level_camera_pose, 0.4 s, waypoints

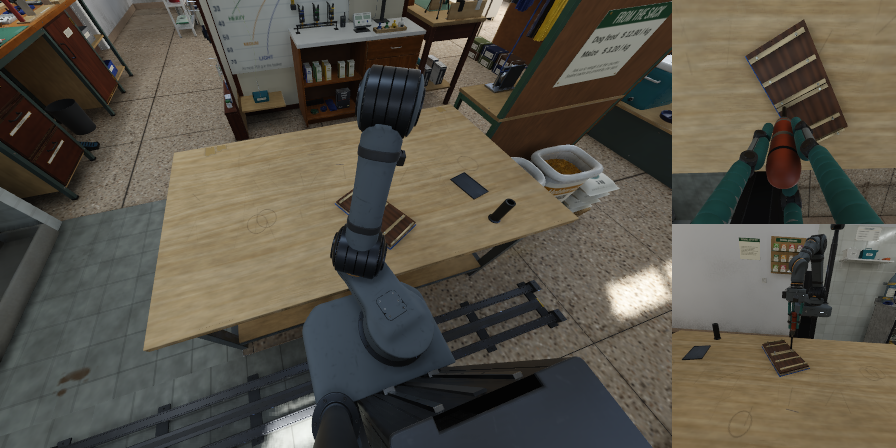R 131 602 537, 0 100 0, 54 0 84, 33. Base. Camera 787, 0 83 56, 100 0 0
R533651384500600500554500584033 B500500500

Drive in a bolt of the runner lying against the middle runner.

R533650384500600500554500584000
